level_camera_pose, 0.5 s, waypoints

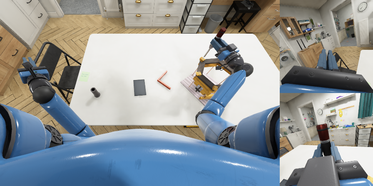R 447 462 563, -35 -2 94, 94 1 35, 30. L -539 421 376, -62 -5 79, 67 49 55, 8. Base. Head 0 64. Camera 826, 0 90 44, 100 0 0
R612616391465498594594501535030 L365605344438495579567549555008 B500500500 E500500

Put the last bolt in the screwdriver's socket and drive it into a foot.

R612615391465498594594501535000 L353602340430492571558550564009 E501500
